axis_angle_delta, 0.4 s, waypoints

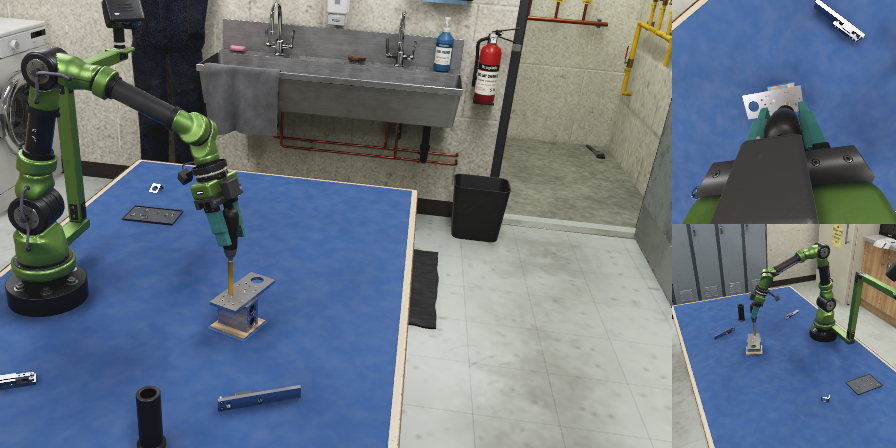R 431 -27 223, 33 -12 -94, -34 -94 0, 40. Camera 770 -1210 832, -10 90 -42, 99 14 6

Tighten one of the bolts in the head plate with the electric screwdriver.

position: -0.1 -0.1 -0.7; rotation: -0.03 1.00 0.06 0.5; gripper: 3.0
